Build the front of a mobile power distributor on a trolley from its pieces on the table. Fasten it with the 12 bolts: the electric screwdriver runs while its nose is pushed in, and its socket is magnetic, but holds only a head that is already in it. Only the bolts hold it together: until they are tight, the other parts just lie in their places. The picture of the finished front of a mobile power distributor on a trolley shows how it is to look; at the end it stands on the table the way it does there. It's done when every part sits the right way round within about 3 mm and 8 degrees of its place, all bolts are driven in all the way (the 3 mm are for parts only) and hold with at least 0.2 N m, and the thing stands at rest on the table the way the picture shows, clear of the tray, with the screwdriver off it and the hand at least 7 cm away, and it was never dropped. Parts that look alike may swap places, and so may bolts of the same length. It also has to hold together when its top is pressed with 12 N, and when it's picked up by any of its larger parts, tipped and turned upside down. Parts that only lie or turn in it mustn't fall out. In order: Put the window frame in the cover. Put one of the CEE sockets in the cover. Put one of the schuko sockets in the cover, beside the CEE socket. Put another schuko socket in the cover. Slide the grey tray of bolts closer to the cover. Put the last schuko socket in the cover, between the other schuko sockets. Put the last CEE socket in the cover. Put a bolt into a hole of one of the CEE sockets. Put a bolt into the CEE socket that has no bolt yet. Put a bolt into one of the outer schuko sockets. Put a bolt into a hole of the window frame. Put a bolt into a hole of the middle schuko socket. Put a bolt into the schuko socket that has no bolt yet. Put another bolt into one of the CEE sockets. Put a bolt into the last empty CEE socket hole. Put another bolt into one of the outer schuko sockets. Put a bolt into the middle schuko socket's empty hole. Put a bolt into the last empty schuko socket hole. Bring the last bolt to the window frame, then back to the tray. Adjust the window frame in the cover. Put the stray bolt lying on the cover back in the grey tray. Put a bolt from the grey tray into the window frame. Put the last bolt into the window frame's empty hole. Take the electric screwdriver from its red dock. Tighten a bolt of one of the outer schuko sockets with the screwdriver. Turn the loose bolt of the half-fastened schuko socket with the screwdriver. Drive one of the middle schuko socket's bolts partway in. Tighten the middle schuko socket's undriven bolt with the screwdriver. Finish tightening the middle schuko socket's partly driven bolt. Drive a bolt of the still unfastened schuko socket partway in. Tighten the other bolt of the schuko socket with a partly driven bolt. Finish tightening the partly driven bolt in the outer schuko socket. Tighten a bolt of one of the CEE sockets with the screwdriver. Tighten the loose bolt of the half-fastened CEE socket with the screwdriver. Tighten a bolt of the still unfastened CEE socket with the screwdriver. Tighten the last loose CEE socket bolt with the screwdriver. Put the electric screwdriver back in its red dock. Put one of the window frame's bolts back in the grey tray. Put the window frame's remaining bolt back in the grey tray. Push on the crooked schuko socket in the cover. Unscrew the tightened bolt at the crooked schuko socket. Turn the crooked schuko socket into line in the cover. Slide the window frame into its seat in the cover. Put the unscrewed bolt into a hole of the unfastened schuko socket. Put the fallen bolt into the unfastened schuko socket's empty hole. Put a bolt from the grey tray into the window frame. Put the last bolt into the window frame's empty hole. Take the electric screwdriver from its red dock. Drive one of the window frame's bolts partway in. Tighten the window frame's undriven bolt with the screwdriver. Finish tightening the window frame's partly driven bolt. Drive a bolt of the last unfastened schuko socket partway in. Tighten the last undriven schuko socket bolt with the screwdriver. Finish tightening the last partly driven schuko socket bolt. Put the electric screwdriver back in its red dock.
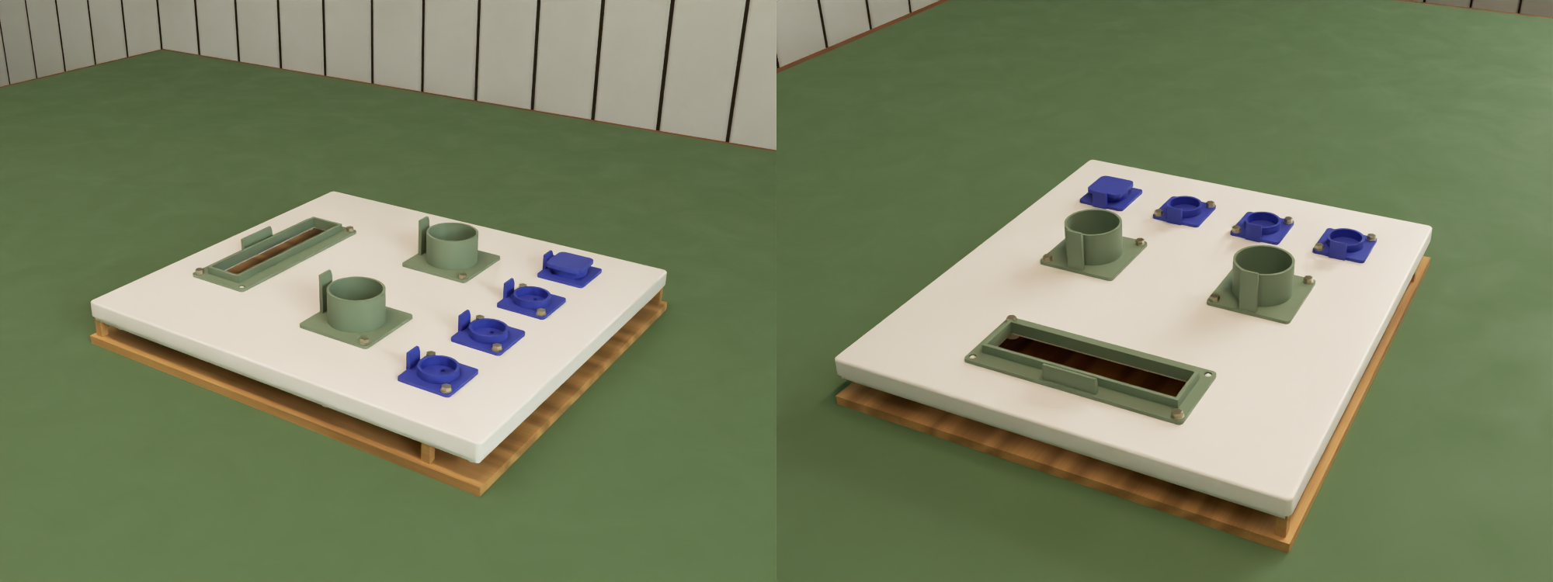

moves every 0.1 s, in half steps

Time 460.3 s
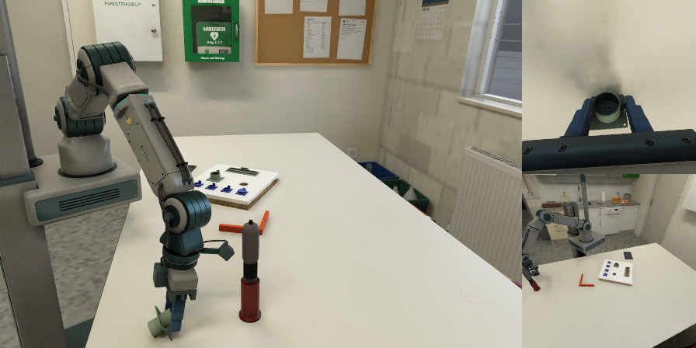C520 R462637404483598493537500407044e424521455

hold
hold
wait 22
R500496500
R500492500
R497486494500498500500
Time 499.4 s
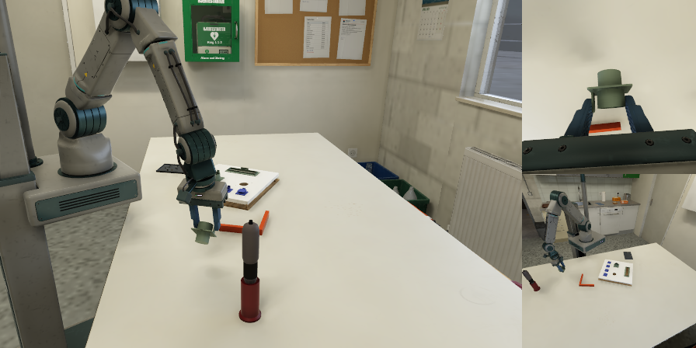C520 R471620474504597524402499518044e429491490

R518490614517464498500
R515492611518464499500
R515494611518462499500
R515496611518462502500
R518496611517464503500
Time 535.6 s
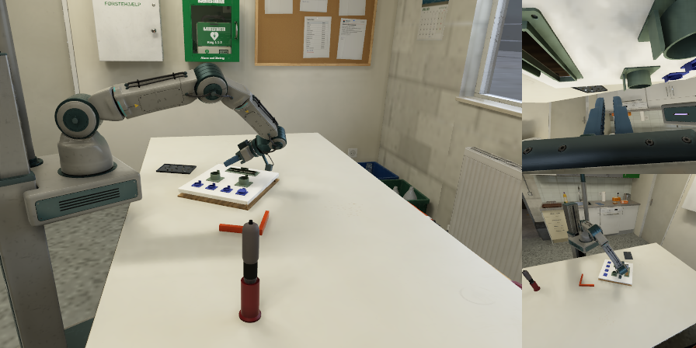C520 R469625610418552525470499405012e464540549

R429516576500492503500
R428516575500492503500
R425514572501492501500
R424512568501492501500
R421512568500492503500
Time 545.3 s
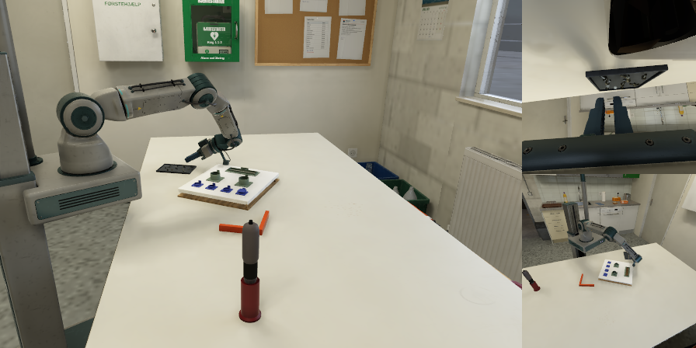C520 R424635651413547511487499401012e451550581

R486508502
R473516503
R464520506
R462520506
R466518504501500499500
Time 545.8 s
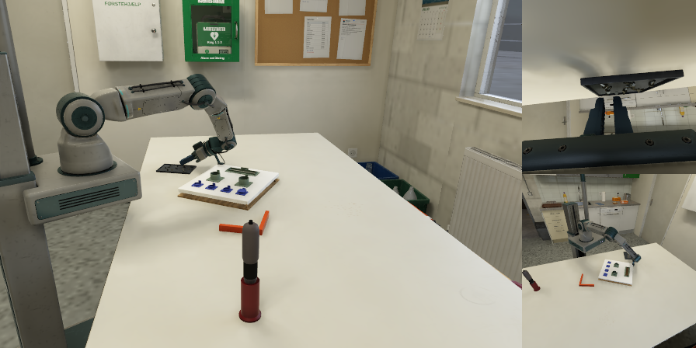C520 R418639652412547511487499401012e450551583

R474514502
R480512502
R489508502
R493504501
hold
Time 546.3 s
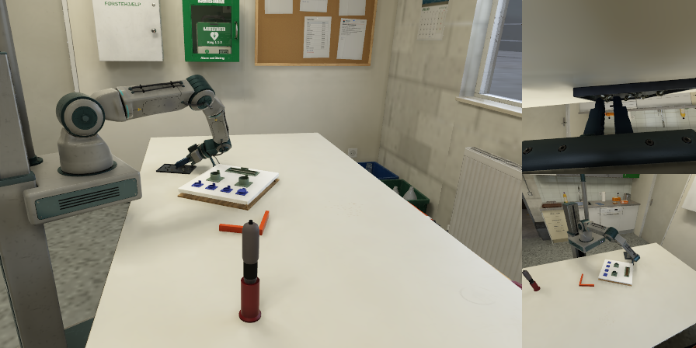C520 R412642653413548511487499401012e449552584

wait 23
R500502500500500500488
hold
hold
hold
hold
hold
hold
hold
hold
hold
hold
hold
hold
hold
hold
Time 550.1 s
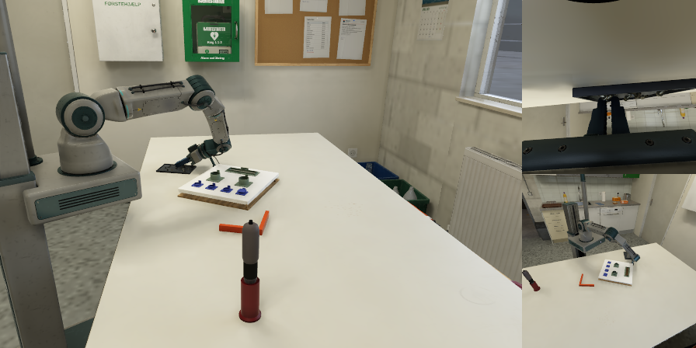C520 R412642652413547511487499401006e449552584

hold
hold
hold
hold
hold
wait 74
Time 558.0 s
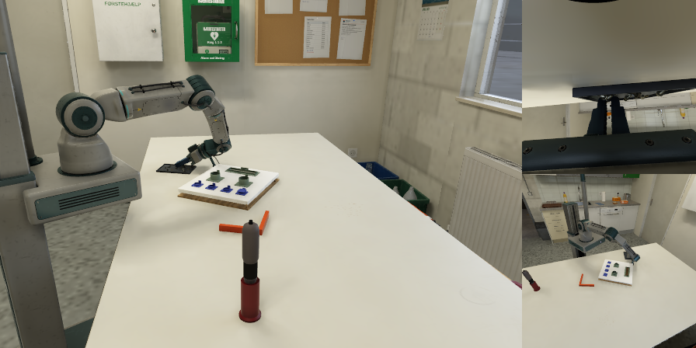C520 R412642652413547511487499401006e449552584

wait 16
R499498501
R499494501
R500486497500500497500
R505478490499500493500
R515474475498500483500
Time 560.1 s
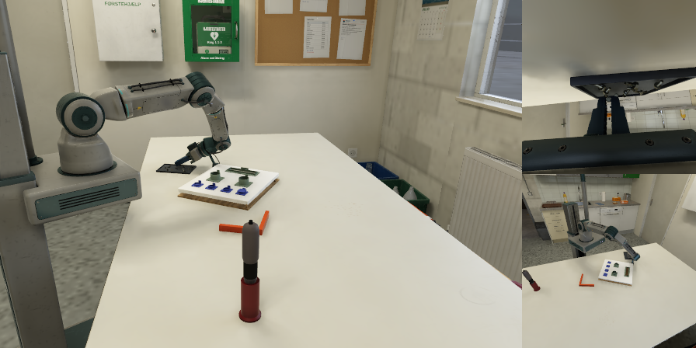C520 R412639652414550511487499401006e449548583

R529476457495500472500
R545482437495500456500
R556486419492498444500
R563484406493498439500
R565482402491500437500
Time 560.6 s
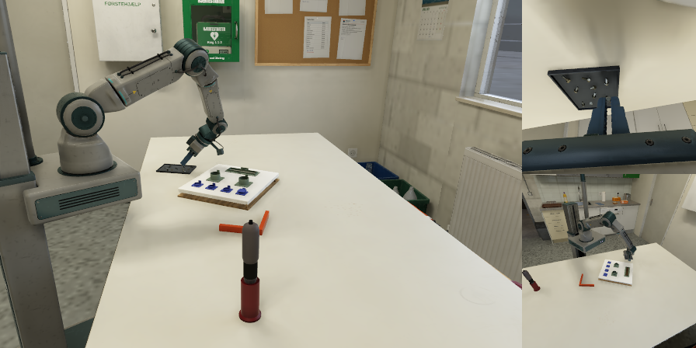C520 R424634635440579508487500401006e444519576

R566480401491500435500
R566480401490498433500
R568478402490498433500
R570476402490500433500
R569480409491500437500
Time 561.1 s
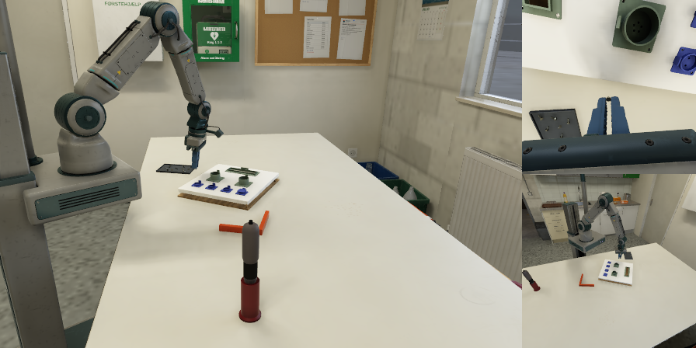C520 R442629609493600501487500401006e421493574

R560488420494500446500
R548502440493500457500
R531516460494500470500
R518522478496500481500
R509522492
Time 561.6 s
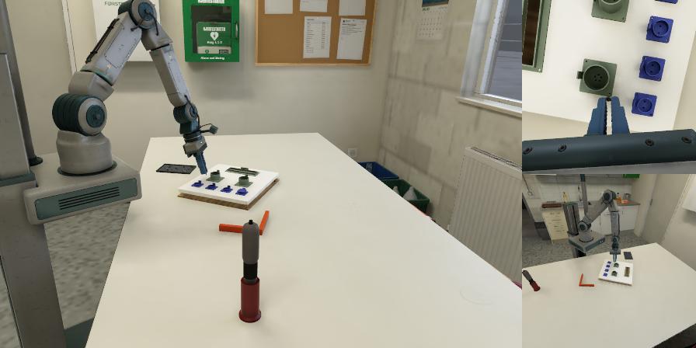C520 R452630595526596497487500401006e403492586

R503516497
R500508500
hold
hold
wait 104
R500502500
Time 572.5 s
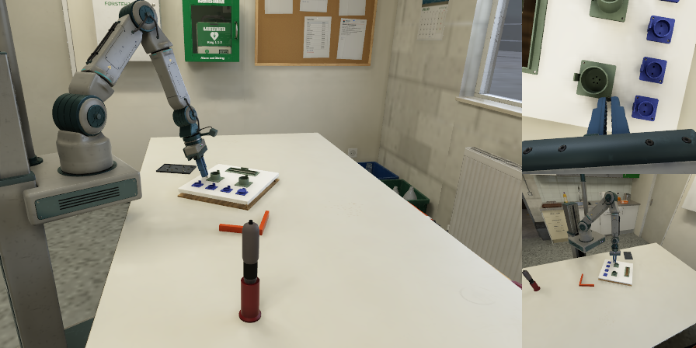C520 R452632595527596497487500401006e403494588

R500506500
R500510500500500503500
R500508500
R500506500
R500504503
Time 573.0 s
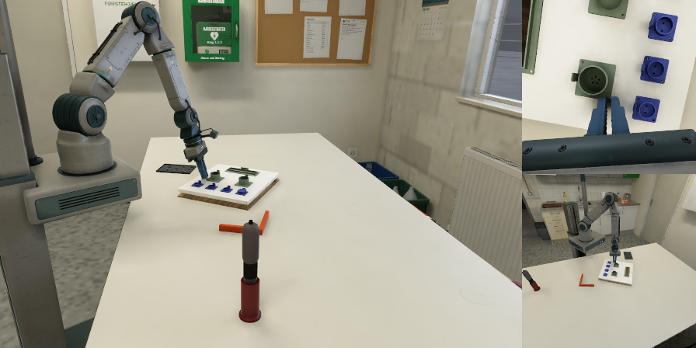C520 R452633595526596496487500401006e405495588

R500504503
R501504501
hold
hold
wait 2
R499500499
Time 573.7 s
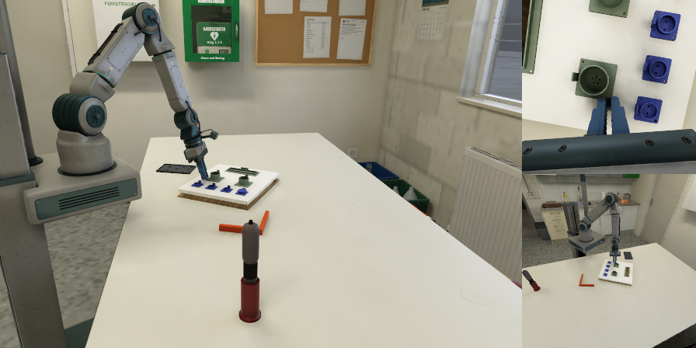C520 R452634595526596496487500401006e405496589

R499502499
R501502499
hold
hold
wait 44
R500502500
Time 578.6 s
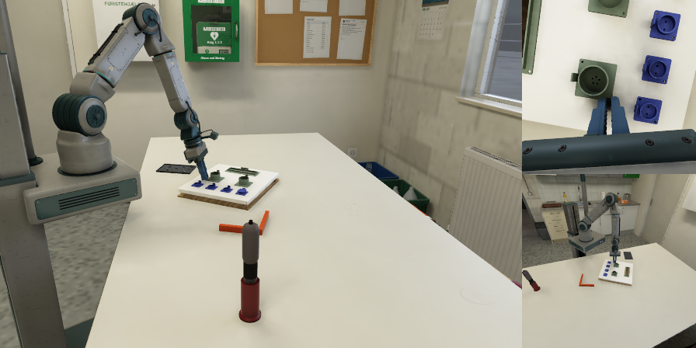C520 R452635595526596496487500401006e405496589

R499502501
R499504501500498500500
R500504500
R500504500
R503504500
hold
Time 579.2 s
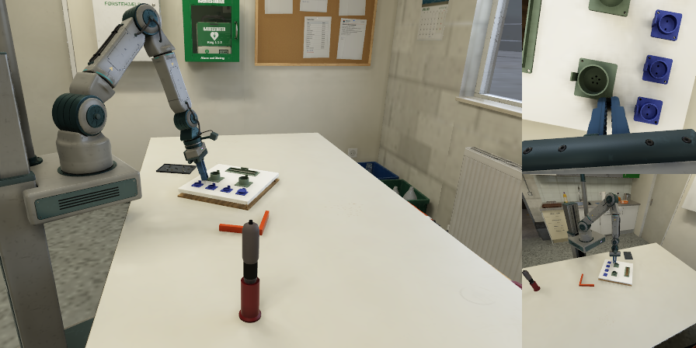C520 R452635595526596497488500401006e405497589

hold
R500504500
hold
hold
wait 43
R500504500500500500515
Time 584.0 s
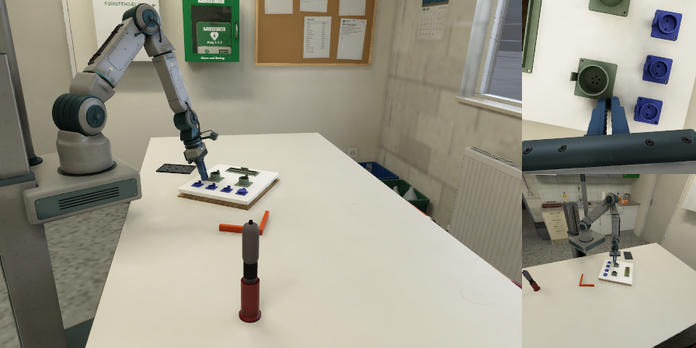C520 R452635595526596497488500401006e405497589

R500504500500500500506
hold
hold
hold
hold
hold
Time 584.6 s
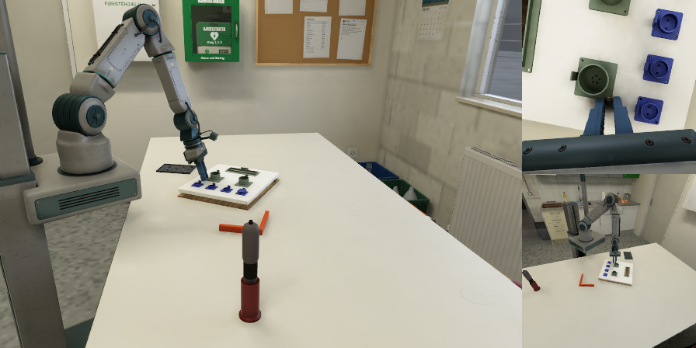C520 R452635595526596497488500401012e405497590

hold
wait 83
R500500500
R500498500
R500494500
R500490500
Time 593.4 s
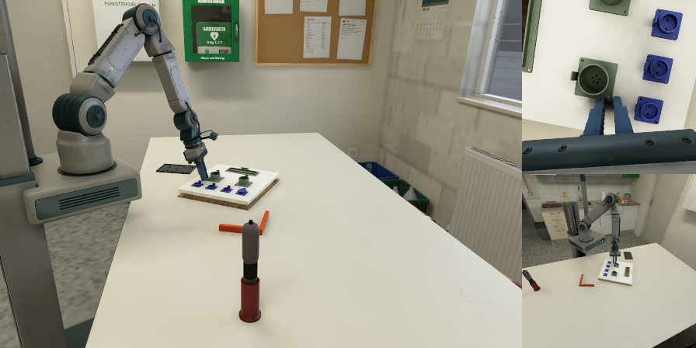C520 R452635595526596497488500401012e405496589

R499484501500498500500
R496478504500496503500
R487476512500486508500
R479478522499472514500
R468486533498458521500
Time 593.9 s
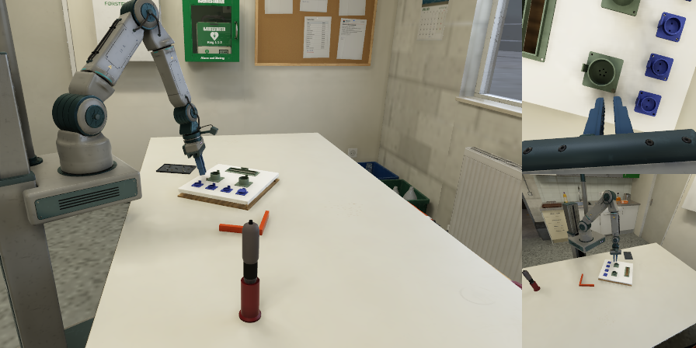C520 R450630598521598499498499400012e407491583

R457496542496446528500
R451504548492438532500e586510445
R448506550489434535500
R448506550485432533500
R447506549483432532500
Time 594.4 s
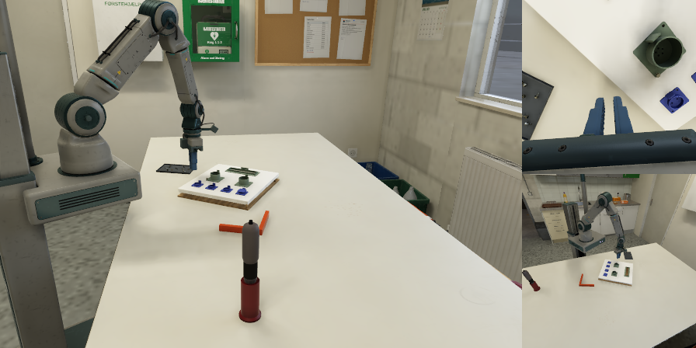C520 R439630608498600496545498411012e425494572

R447508546479432527500
R450506543475432526500
R452504542471434521500
R454504542470434517500
R454504542468434513500
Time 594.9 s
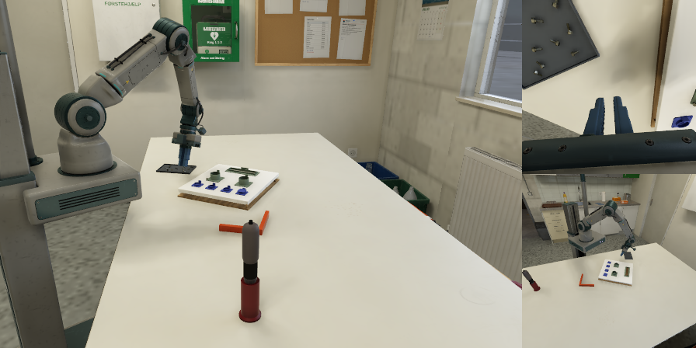C520 R424631621486593465591498459012e429509584

R457504542467432509500
R460504542466432504500
R463504542465434500500
R464504544465434494500
R467502547465432492500
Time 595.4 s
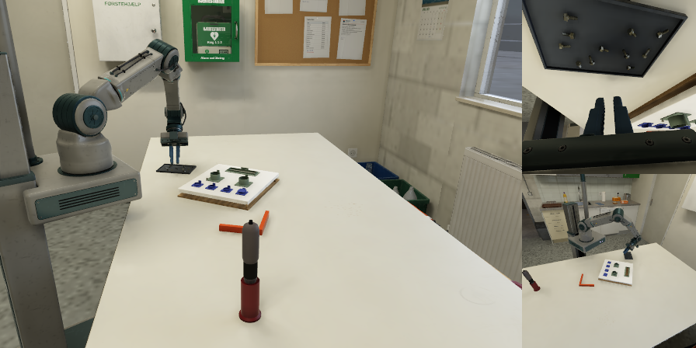C520 R414633633514577437598498519012e414526605

R468500551468432489500
R470500553469432485500
R471502551473434479500
R471506551475436476500
R477508546481444479500
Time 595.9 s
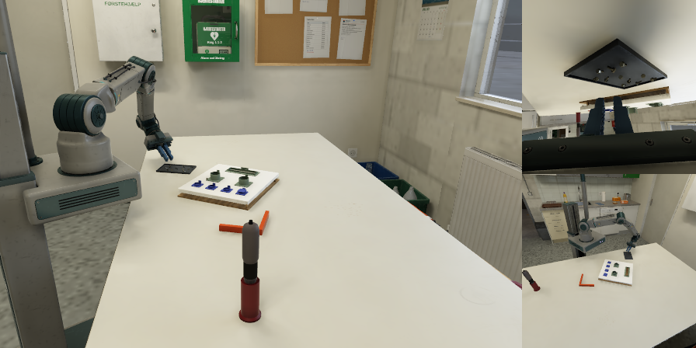C520 R406633646561554441570499571012e389541618

R480510537485454484500e441536513
R486510524491470487500
R492512512496484493500
R497508506500492497500
hold
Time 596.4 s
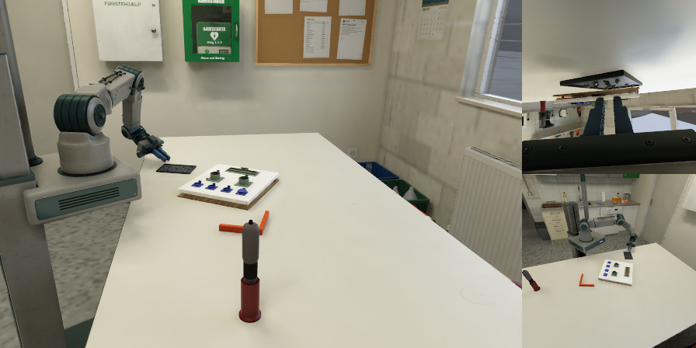C520 R402636652578543455551499586012e379547620

R500502500500500500500
hold
hold
hold
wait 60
R501500499
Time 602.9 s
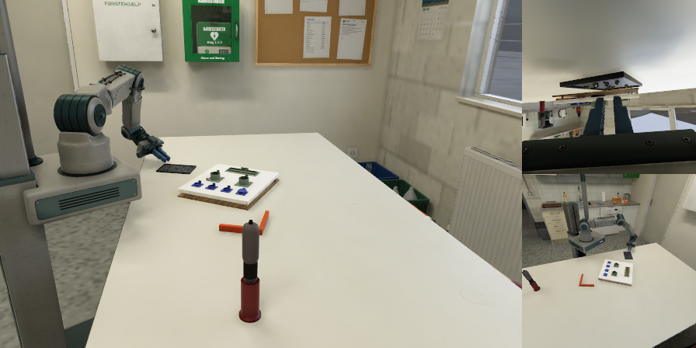C520 R402636652578543455551499586012e379547620

R507502496
R516506491
R527514486
R535518482500502500500
R536520480
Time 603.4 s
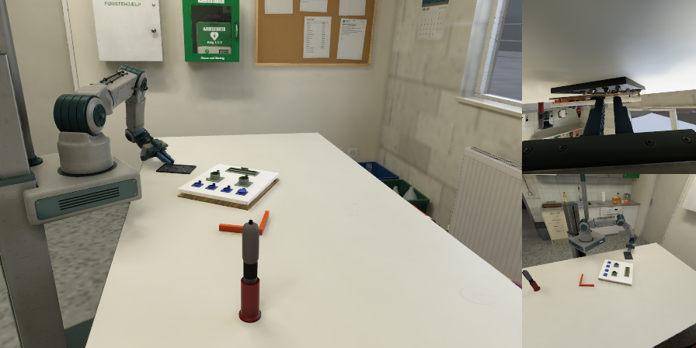C520 R408639649578543454551499586012e382547620

R532516481
R522512485
R515508489
R510506493
hold
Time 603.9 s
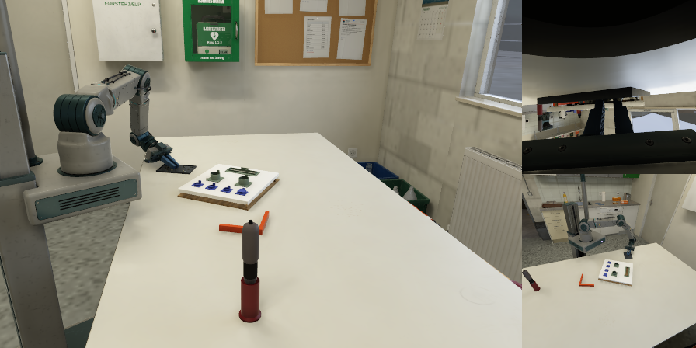C520 R413642646578543454551499586012e385547619

R501502499
hold
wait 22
R501500499500500500488
hold
hold
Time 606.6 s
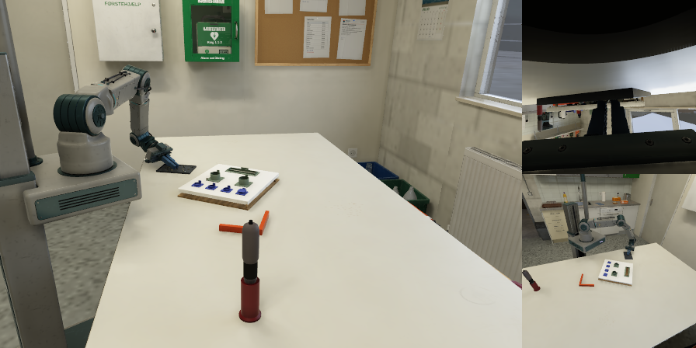C520 R413642645578543454551499586006e385547619

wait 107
R500500500
R500494500
R501486499500502500500
R505476493503506503500
R513468485504510507500
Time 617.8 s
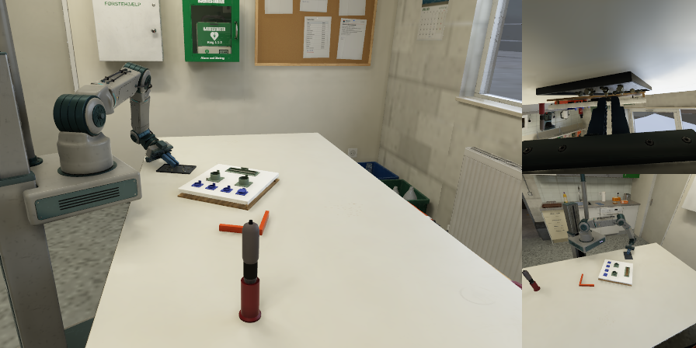C520 R414638645576544453553499585006e386545619

R527462470509518513500
R539460453515530519500
R551464440523540525500e598416450
R561468430526546528500
R567474425530548527500
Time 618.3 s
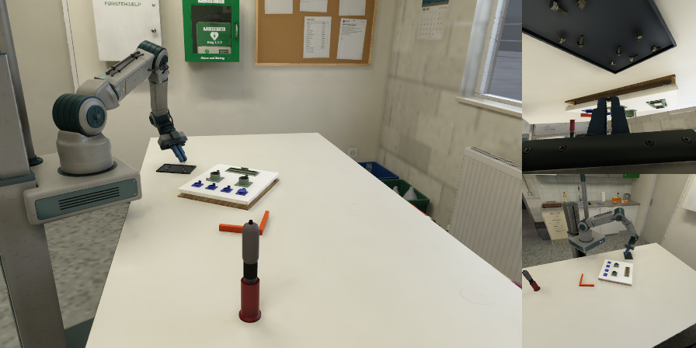C520 R426629631549566443577498564006e406526609

R567476425534550525500
R567480428537550523500
R569484431537550520500
R568486432539550516500
R569488433542550513500e567444384
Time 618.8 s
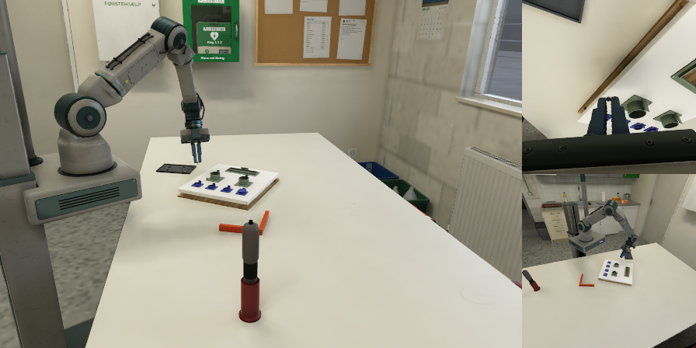C520 R444625613512589457597498524006e428507583

R572490434544550509500
R576492435542550505500
R578494437543550499500
R579496438543550496500
R580502434543550493500
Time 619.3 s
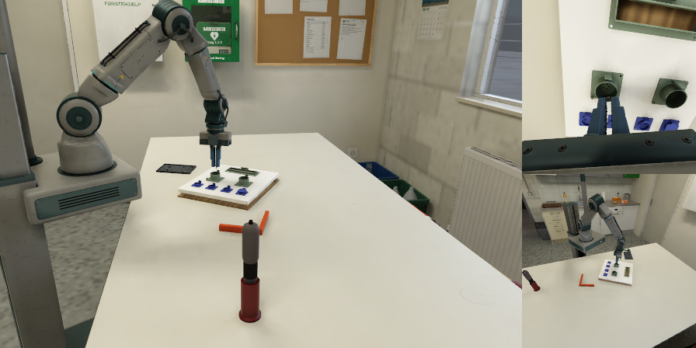C520 R464623596500600492598499478006e438495554

R579508435540548490500
R573516441534544487500
R563524450529536487500
R545532466520524489500
R528534480513514493500
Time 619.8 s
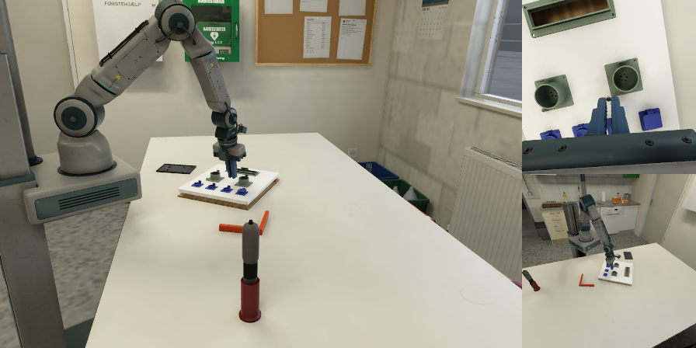C520 R480629583511598517586500448006e443495538

R512528492
R503520497501502499500
R499508501
hold
hold
hold
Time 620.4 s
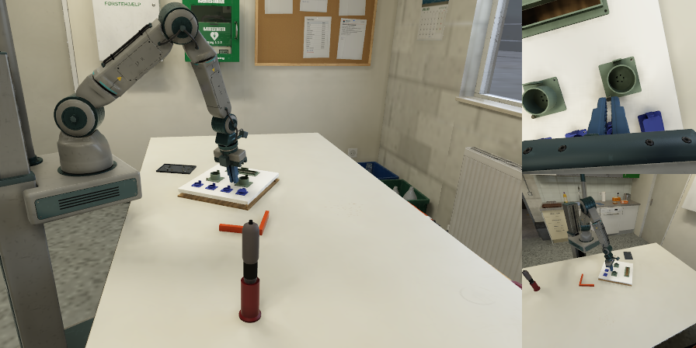C520 R480632583512598518585500447006e445498539

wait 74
R500504500
R501506499
R503508500
hold
R499504501
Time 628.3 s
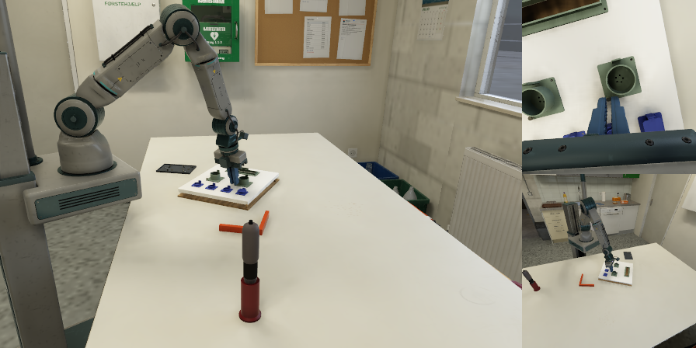C520 R481633583512598518585500447006e446499540

hold
R499502501
R501502501
hold
R500500500
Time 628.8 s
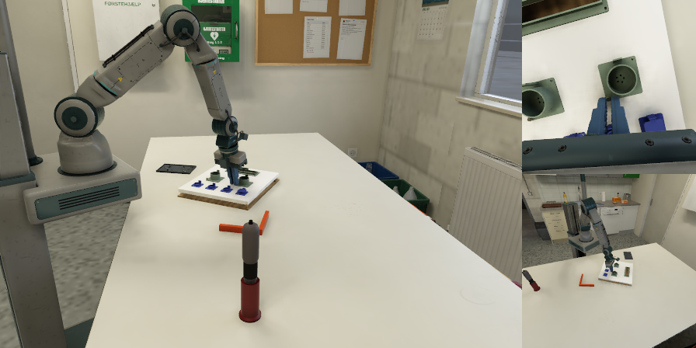C520 R481634583512598518585500447006e446499540

hold
R500500497
hold
R500502500
R499502501
hold
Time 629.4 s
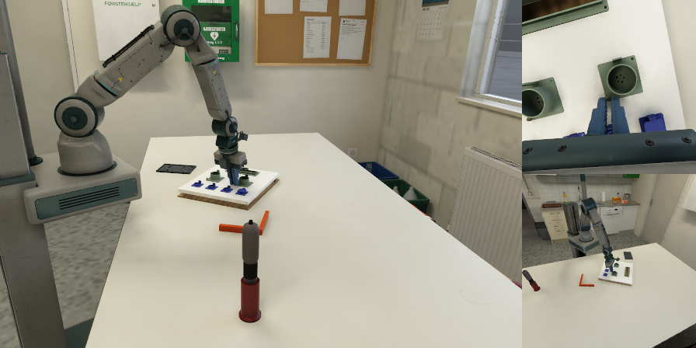C520 R481634583512598518585500447006e446499540

hold
hold
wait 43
R500502500
R500504500
R500504500
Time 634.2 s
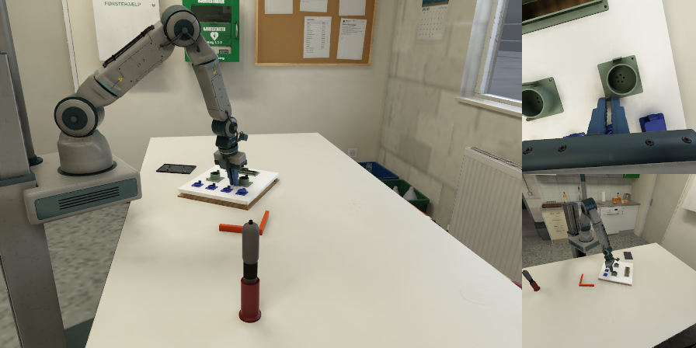C520 R481635583512598518585500447006e446500541

R500504500501502501500
R500504500
R501504501500500500500
hold
R500504500
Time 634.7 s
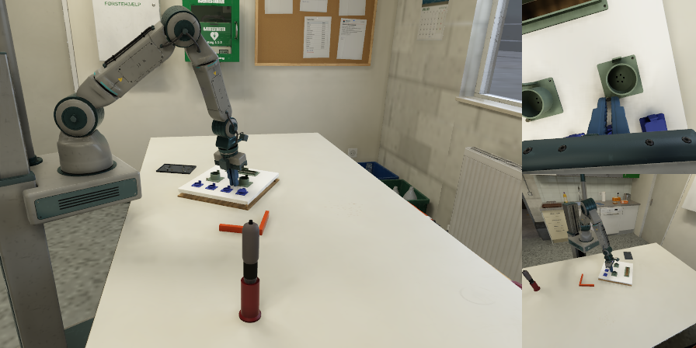C520 R481635583512598518584500446006e447500541

hold
hold
hold
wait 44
R499504501500500500514
R500502500500500500506
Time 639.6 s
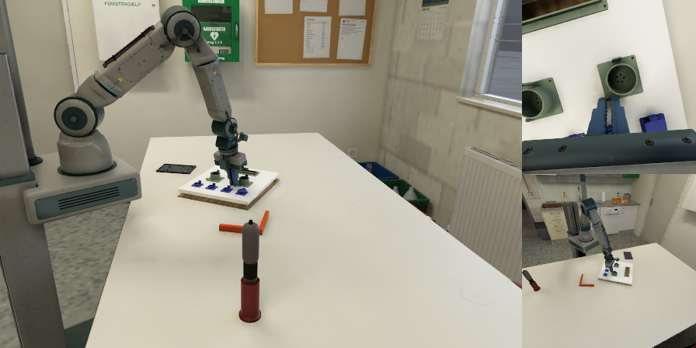C520 R481635583512598519584500446011e446500541

hold
hold
hold
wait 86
R500498500
hold
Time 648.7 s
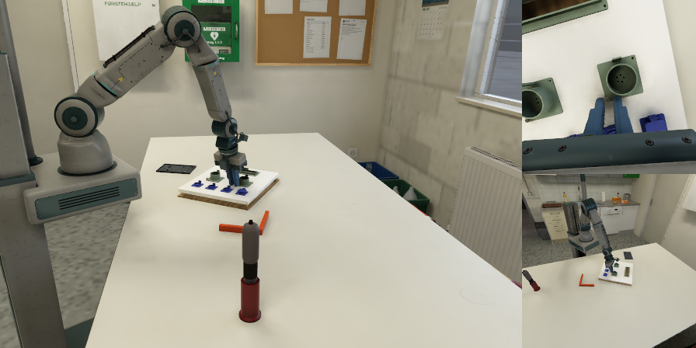C520 R481635583512598519584500446012e447500541

R500494500
R500490500
R497480503499498501500
R494474508
R482470519493492504500
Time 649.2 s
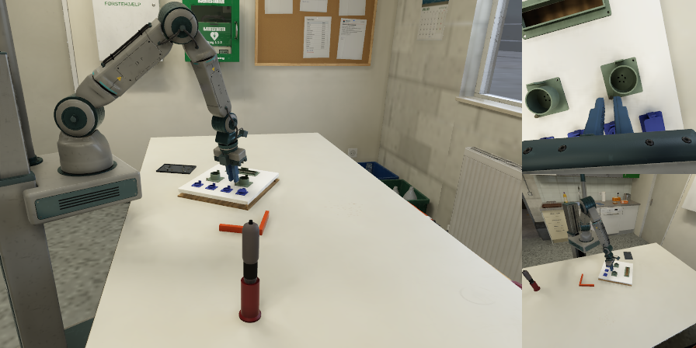C520 R480631584511598518585500447012e445498539

R469468528487484507500
R452470545478476509500e480488529
R437476556473468512500
R431482567467464511500
R431486569464462511500
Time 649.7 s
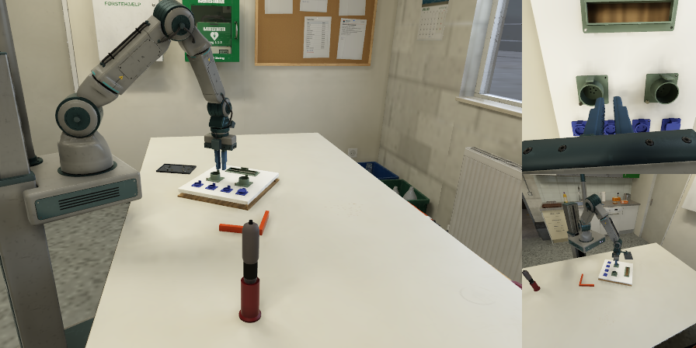C520 R465624597500600496596499471012e440495549

R428492572463460510500
R428496572463460507500
R428500572462462503500
R428502569462462500500
R429504568462460497500
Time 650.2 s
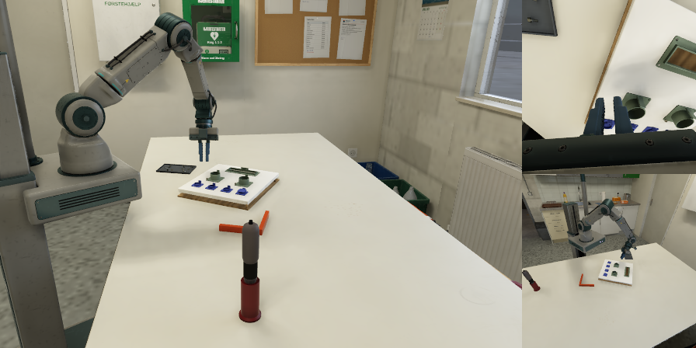C520 R448624614502594466600499503012e434504574

R432504568463460496500
R435506571463462493500
R438508571464462490500
R441510571465460486500
R442510570467460485500
